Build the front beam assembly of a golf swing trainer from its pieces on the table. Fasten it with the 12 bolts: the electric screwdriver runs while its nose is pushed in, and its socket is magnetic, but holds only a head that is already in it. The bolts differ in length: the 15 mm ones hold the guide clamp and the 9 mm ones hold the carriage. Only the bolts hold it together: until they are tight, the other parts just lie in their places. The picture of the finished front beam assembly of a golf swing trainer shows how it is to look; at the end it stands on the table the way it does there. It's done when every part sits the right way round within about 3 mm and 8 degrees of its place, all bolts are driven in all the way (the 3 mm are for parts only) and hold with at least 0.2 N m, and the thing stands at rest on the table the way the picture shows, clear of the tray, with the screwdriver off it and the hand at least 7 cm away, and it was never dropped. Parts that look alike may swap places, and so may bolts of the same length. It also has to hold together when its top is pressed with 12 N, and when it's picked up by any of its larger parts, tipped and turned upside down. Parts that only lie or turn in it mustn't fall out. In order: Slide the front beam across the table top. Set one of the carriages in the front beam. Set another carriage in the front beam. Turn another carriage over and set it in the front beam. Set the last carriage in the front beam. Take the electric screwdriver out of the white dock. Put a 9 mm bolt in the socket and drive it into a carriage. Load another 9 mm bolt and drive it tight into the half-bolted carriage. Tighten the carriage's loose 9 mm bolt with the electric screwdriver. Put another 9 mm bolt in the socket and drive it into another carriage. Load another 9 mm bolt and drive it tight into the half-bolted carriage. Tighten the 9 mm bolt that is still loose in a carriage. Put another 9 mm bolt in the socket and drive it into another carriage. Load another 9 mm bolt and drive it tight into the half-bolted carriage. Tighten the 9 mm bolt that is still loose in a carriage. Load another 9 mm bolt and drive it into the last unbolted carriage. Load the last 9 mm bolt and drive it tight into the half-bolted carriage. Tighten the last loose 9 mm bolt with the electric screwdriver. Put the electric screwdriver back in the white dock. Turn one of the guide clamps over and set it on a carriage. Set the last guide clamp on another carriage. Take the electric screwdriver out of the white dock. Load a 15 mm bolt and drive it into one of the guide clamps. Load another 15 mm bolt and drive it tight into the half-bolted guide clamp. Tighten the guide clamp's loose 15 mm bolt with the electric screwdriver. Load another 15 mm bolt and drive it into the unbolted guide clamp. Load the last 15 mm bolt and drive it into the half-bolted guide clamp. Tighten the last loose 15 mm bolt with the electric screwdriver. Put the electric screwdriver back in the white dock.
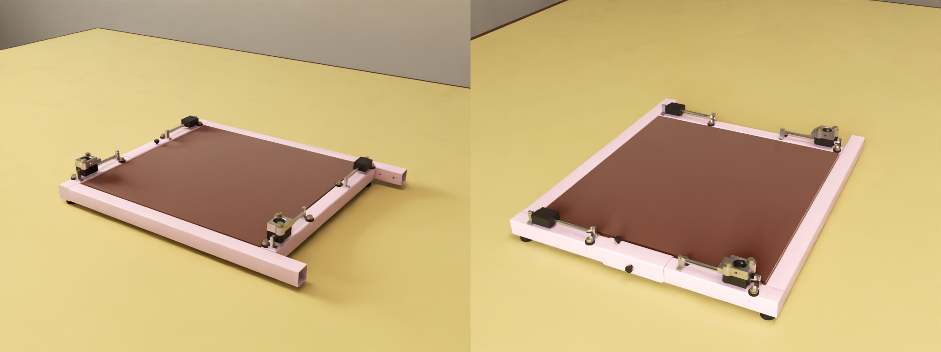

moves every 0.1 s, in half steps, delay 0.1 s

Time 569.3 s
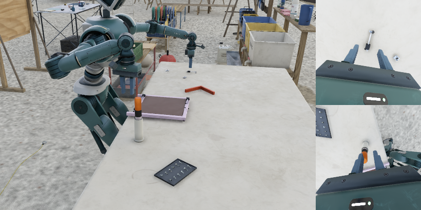C523 R470622561500600500406500533029e400593561 L559671815499600500488500401056e486598812

L499536502500502500500
L500538500500502500480
L500532500
L500524500
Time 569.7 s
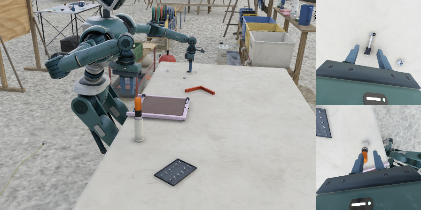C523 R470622561500600500406500533029e400593561 L559679816499600500487500401044e488601810

L500514500
L501508498
hold
hold
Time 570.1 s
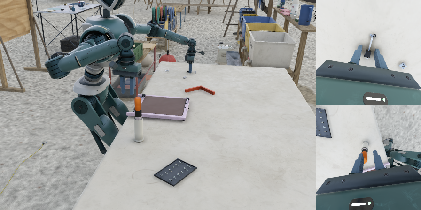C523 R470622561500600500406500533029e400593561 L559681816499600500487500401036e488602810

L499500502500500500464
hold
hold
hold
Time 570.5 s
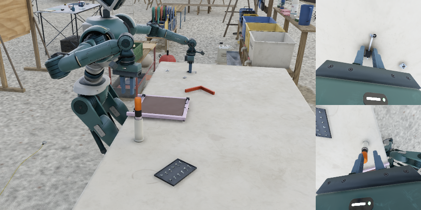C523 R470622561500600500406500533029e400593561 L559681816499600500487500401015e488602810

hold
hold
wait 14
L501496498
L501492498
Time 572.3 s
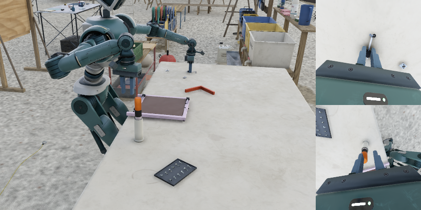C523 R470622561500600500406500533029e400593561 L559680816499600500487500401014e488602810

L498480499
L497464501
L499450502
L499442502
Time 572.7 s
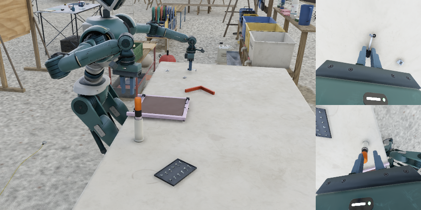C523 R470622561500600500406500533029e400593561 L559674816500600500487500401014e486599812

L500446500
L500460500
L500476500
L500490500
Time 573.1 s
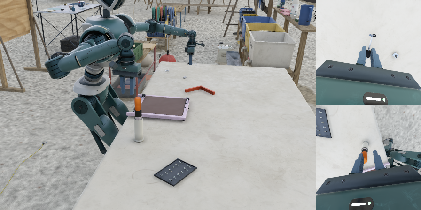C523 R470622561500600500406500533029e400593561 L559665816499600500487500401014e485596813

hold
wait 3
B500499500
B500495500
B500488500
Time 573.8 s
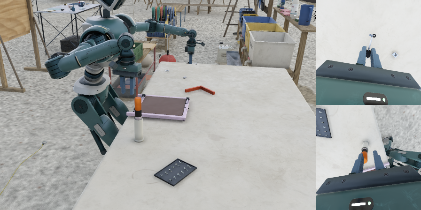C523 R470621561500600500406500533029e400593561 L559664816499600500487500401014e485596812

B500481500
B500475500
B500470500
B500467500
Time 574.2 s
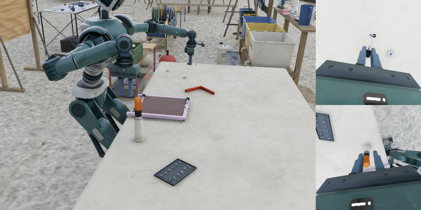C523 R468621553500600500406500533029e398593551 L557664807499600500487500401014e483596802

B500466500
B500468500
B501471500
B501475500
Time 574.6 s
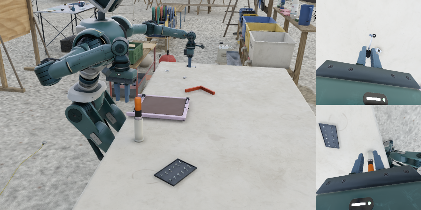C523 R466622538500600500406500533029e396593537 L555664793499600500487500401014e481596789

B500481500
B500487500
hold
hold
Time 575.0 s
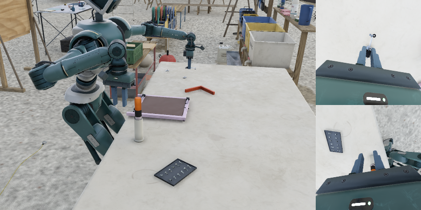C523 R465622531500600500406500533029e395593531 L554664785499600500487500401014e480596782

hold
hold
hold
hold
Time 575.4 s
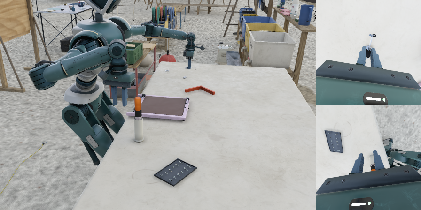C523 R465622531500600500406500533029e395593531 L554664786499600500487500401014e480596783

hold
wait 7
L499498497
L499492490500496500500
L497486476500492500500
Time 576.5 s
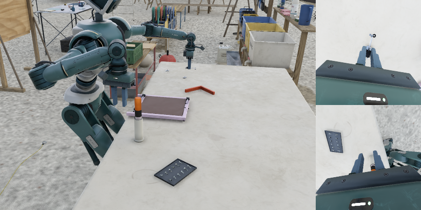C523 R465622531500600500406500533029e395593531 L554664785499600500488500401014e480596783

L496482457500488500500
L496482441500484500500
L493486425500478500500
L490490417500476500500
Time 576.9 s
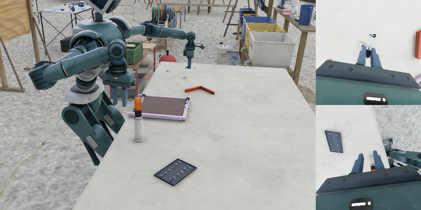C523 R465622531500600500406500533029e395593531 L553661775500600501498501400014e479595784

L489496412500476500500
L489500412499476502500
L489504412499476502500
L489502410498476499500
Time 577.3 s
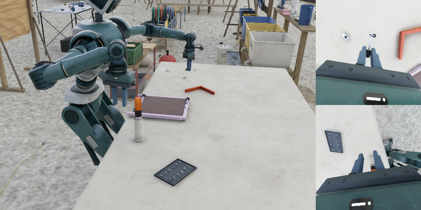C523 R465622531500600500406500533029e395593531 L551660756499600501516501401014e482596782

L490500408500476500500
L490498408500476500500
L491498407500476500500e534502475
L490500408498476499500
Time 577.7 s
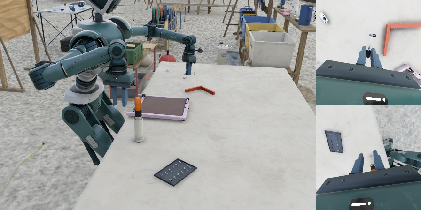C523 R465622531500600500406500533029e395594531 L548660736500600501533501406014e488598777

L489500410499476502500
L489502410499476502500
L491502411500476500500
L490502408500476500500
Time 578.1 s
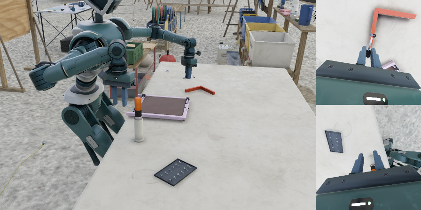C523 R465621531500600500406500533029e395594531 L546660717499600500550501413014e496600770

L490500408500476500500
L490500406500476500500
L490500406498476499500
L489500407498476499500
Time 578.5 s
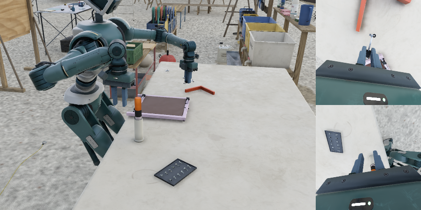C523 R465622531500600500406500533029e395594531 L544660697499600500564501423014e505603758

L488498409500476500500
L486498408500476500500
L483496409500476500500
L483498409498476499500
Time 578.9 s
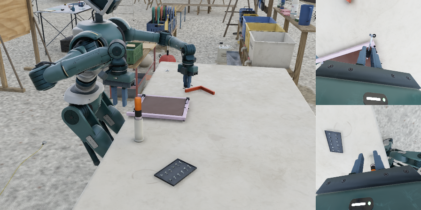C523 R465622531500600500406500533029e395594531 L541660677500600500577500436014e511605743

L486502408498476499500
L489504407500476500500
L492500409500476500500
L495498409500478500500
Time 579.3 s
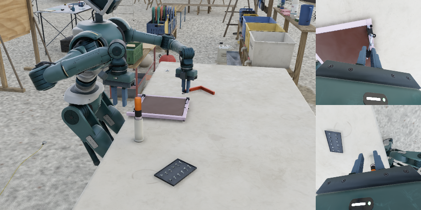C523 R465622531500600500406500533029e395594531 L538660657500600500587500451014e515606726

L494498406498478499500
L491502407498476499500
L490512413498476499500
L491522420500478500500
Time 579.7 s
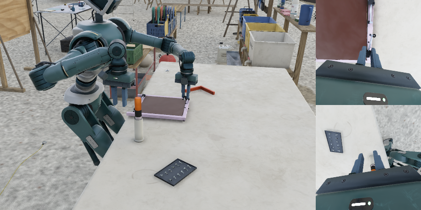C523 R465622531500600500406500533029e395594531 L537660637500600500595500467014e515607707

L494530435500480500500
L495530450499482497500
L497526467499488497500
L499516481500494500500
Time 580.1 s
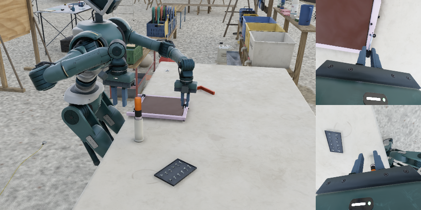C523 R465622531500600500406500533029e395594531 L536666624500600500598500481014e512609695

hold
hold
hold
hold
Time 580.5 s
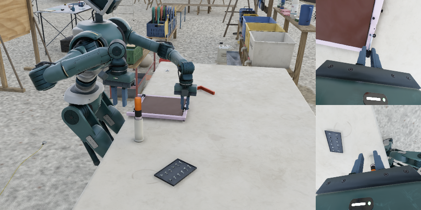C523 R465622531500600500406500533029e395594531 L536668623500600500598500483014e511609694

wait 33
L499504502
L499508506
L501512510
L503516511
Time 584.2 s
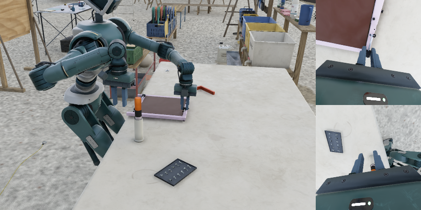C523 R465622531500600500406500533029e395594531 L535669624500600500598500483014e511610695

L501520510
L501522507
L501520503
L502514501
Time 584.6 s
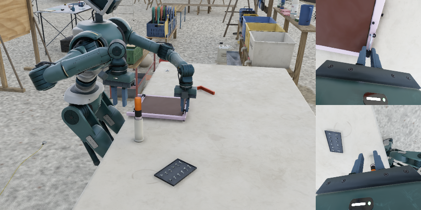C523 R465622531500600500406500533029e395594531 L536673626500600500598500482014e511612696

L500508500
L500504500
L500502500
hold
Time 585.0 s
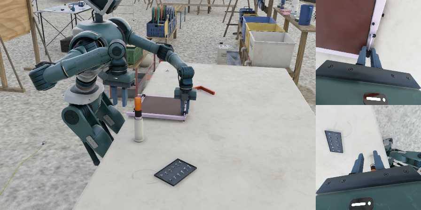C523 R465622531500600500406500533029e395594531 L536675626500600500598500483014e511613696

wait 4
L500500500
L499502502
hold
L502502501
L502502501
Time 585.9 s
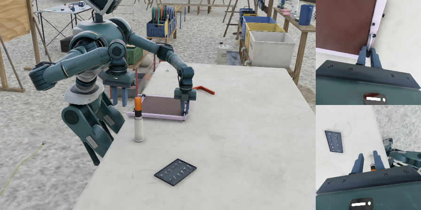C523 R465622531500600500406500533029e395594531 L536675626500600500598500483014e511613696

L500502500
hold
hold
hold
L500502500
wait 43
L500502500501500498515
L500502500501500498510
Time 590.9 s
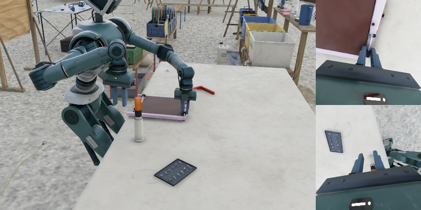C523 R465622531500600500406500533029e395594531 L536675626500600500598500483014e511613696

hold
hold
hold
L500494500
L500486500
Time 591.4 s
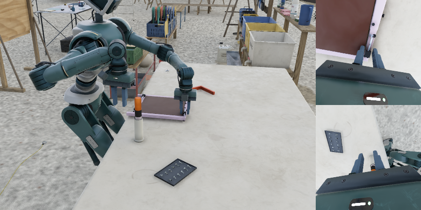C523 R465622531500600500406500533029e395594531 L536675626501600500598500482024e511613696

L500476500
L500466500
L501462498
L499462497
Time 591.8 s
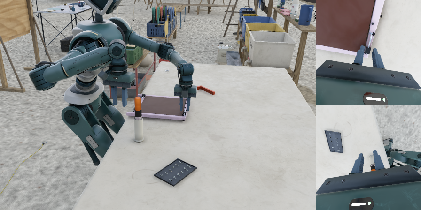C523 R465622531500600500406500533029e395594531 L536669626501600500598499483024e512610697

L499470497
L500482500
hold
hold
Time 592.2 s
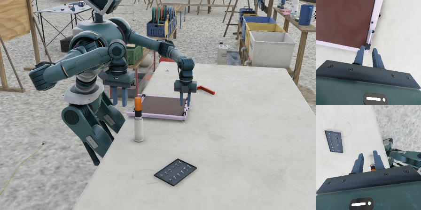C523 R465622531500600500406500533029e395594531 L536664625501600500598499483024e513608697

L500500500
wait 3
B500498500
B500494500
L500500500 B500489500
B500483500
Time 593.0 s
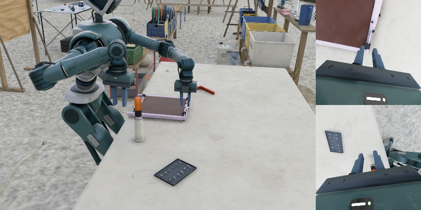C523 R465621530500600500406500533029e395594529 L536664624501600500598499483024e512608695

B500478500
B500474500
B500471500
B500467500
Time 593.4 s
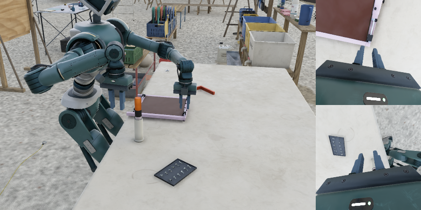C523 R463621520500600500406500533029e393594518 L534664614501600500598499483024e511608684

B501465499
B501464499
B500463500
B500463500
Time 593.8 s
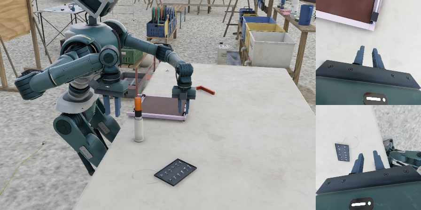C523 R461622505500600500406500534029e391594503 L532664599501600500598500482024e508608669

B500464500
B500467500
B500469500
B500472500
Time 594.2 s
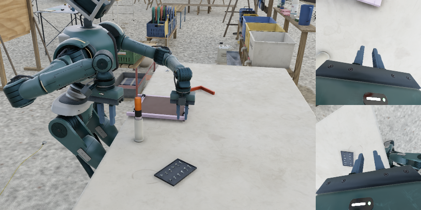C523 R459622490500600500406500534029e388594488 L529664584501600500598500482024e506608654

B501476500
B501480500
B500485500
B500491500
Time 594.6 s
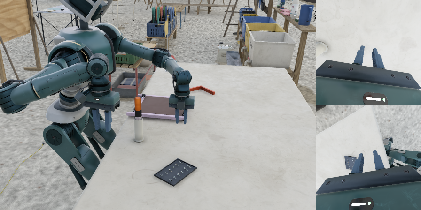C523 R457622480500600500406500534029e387594480 L528664574501600500598500482024e505608645

hold
hold
hold
hold
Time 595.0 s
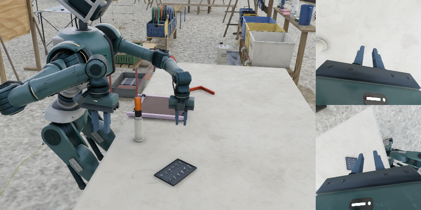C523 R457621479500600500406500534029e387594479 L528664573501600500598499482024e505608645

hold
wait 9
R502500501 L500498500
R506504506500508500500 L496488500500506500500
R514512512500516500500 L490476501500514500536
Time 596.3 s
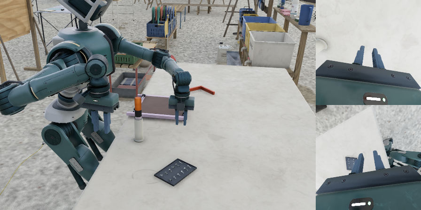C523 R457622479500600500406500534029e387594479 L528664573501600500598500482024e505607645

R528526524500528500500 L481460501500526500500
R544536533500542500500 L475444500500536500500
R554542538500554500500 L471430495500546500500
R560544540500560500481 L466422495502554501500
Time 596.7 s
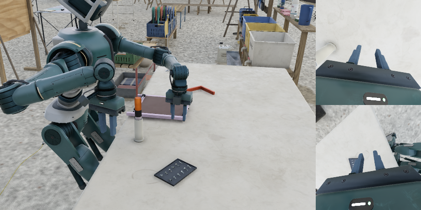C523 R464628485500600500418500557029e394591477 L523654573501600500592499461051e506602646

R562544540500564500500 L466418495502556501500
R562544540501564498500 L470418497500556500500
R562548545499564497500 L468418496499556502500
R562552545498564499500 L462424495501554503500e500438496
